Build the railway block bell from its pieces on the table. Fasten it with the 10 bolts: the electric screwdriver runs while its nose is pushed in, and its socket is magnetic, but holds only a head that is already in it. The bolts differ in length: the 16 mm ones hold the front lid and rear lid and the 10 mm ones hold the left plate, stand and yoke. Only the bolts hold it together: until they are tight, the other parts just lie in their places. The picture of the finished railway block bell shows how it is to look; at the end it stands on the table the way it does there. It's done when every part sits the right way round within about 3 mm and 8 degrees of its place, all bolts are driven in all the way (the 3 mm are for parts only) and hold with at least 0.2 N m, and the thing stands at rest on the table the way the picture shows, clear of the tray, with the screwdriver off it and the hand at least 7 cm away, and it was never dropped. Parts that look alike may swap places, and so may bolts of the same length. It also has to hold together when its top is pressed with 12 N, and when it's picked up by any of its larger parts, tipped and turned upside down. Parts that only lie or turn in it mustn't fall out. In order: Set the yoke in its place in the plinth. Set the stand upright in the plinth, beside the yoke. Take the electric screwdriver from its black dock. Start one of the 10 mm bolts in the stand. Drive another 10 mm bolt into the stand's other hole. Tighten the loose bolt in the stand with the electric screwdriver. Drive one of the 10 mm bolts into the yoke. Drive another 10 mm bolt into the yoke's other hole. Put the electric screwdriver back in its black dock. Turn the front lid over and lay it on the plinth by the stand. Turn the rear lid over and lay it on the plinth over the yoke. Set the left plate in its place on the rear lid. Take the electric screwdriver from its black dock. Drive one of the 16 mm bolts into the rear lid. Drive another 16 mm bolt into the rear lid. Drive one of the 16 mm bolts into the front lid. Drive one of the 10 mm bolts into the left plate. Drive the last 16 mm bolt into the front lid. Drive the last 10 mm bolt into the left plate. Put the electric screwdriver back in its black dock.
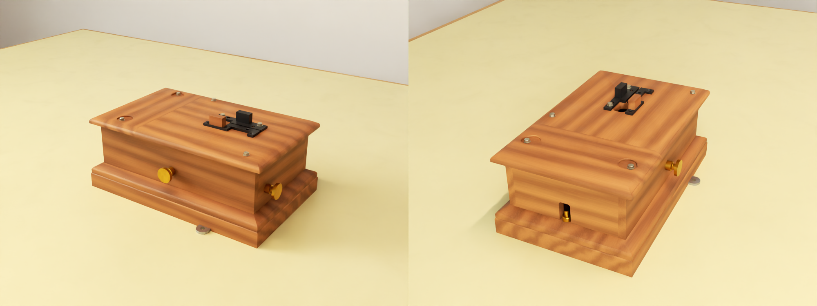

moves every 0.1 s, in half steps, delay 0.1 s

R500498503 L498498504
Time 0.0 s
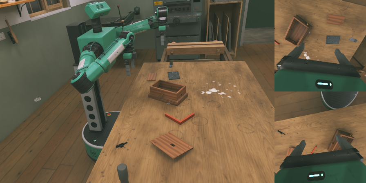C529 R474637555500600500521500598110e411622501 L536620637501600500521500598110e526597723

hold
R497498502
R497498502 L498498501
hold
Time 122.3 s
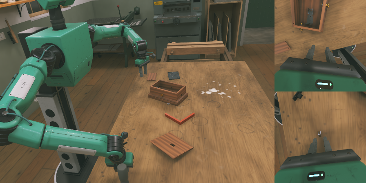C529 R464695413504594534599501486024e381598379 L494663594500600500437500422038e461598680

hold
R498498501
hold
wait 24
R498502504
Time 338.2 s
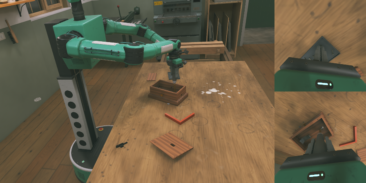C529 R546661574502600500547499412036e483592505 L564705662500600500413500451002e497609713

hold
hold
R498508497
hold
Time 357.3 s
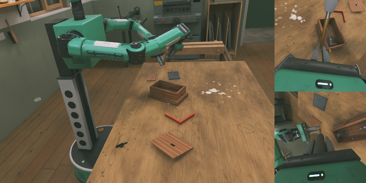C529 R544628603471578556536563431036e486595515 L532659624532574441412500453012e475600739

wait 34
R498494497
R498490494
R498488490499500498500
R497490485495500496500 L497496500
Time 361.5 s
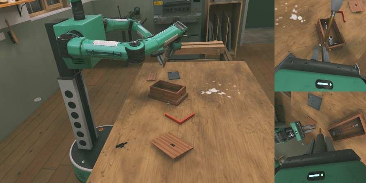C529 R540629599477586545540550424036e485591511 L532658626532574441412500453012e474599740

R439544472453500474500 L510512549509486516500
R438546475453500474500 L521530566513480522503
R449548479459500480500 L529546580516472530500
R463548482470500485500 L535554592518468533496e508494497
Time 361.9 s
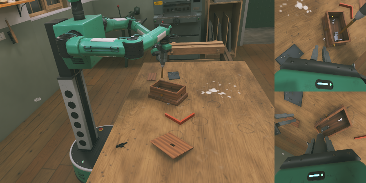C529 R528639593495599513547514413036e484584506 L535662637528582450418493443015e471597742

R476550487481500491500 L539560597523464533500
R484548491491500497500 L540562596525464532495
R492540496497500500500 L536564590525462529500
R498532497 L533566589526462526500
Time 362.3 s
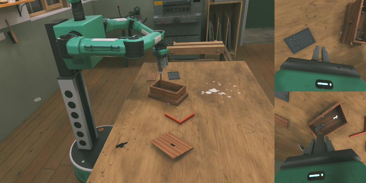C529 R524650591501600500547500412036e484585507 L543675658517594470439486422010e473597741

R499522498 L533566589526462523500
R497512500 L536566587528462522500
L534562574525466519500e540518460
R497498500 L528558558522472514500
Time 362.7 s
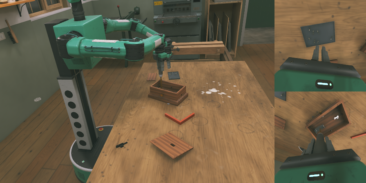C529 R525655591501600501547500412036e484588507 L551690676505599491464493407010e479601736

L516550537515482507500
L507542520509490503500
L501528509
L500516503
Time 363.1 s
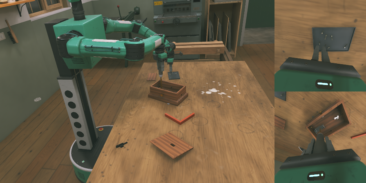C529 R525655591501600501547500412036e484588507 L555700683500600500476500403010e484604730

L499506498502500499500
hold
L498498497
hold
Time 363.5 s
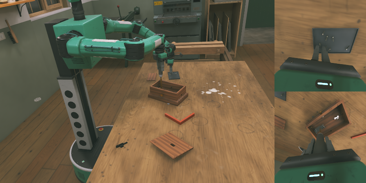C529 R525655591501600501547500412036e484587507 L555702684500600501476501403010e484605729

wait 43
R496500498
R497502500
R497506500
R497506500
R496506501
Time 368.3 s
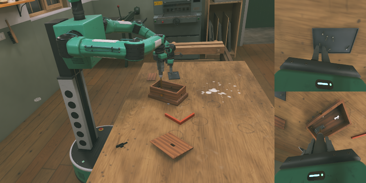C529 R525656591501600501547500412036e484588508 L555702683500600501476501403010e484605729

R497502500
R497502500
hold
R496500498
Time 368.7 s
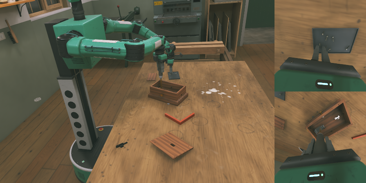C529 R525657592501600501547500412036e484589508 L555702683500600501476501403010e484605729

R496500498
R496502498
R497502500
hold
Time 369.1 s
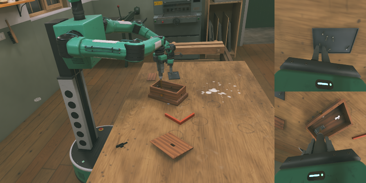C529 R524658592501600501547500412036e484589508 L555702683500600501476501403010e484605729

R497500500
hold
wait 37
L497498500
R497502500 L498500501
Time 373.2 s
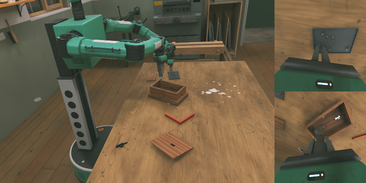C529 R524659592501600500547500412036e484590508 L555702683500600501476501403010e484605729

R497504500 L500502503500502500500
R497506500 L498504501
R497508500 L498506501
R497512500 L498508501
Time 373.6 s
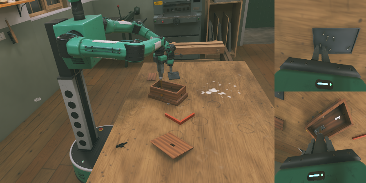C529 R524659592501600500547499412036e484590508 L555703684500600501475501403010e485606729

L498506501
R496508498 L497504500
L498502501
hold
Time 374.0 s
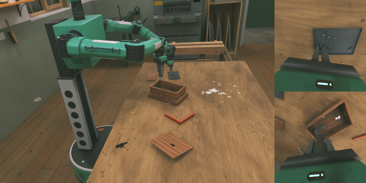C529 R524660592501600500547499412036e484590509 L555705684500600501475501403010e485607729

R499508498
L498498497500500500490
hold
hold
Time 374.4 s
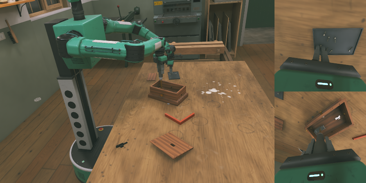C529 R525660592501600500547500412036e484590509 L555705684500600501475501403002e485607729

hold
hold
R496506498
hold
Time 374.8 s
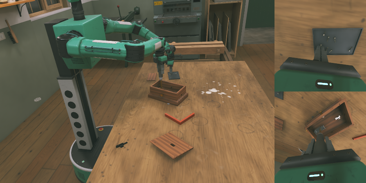C529 R525660592501600500547500412036e484590509 L555705684500600501475501403002e485607729

R498508497
hold
hold
R496508498
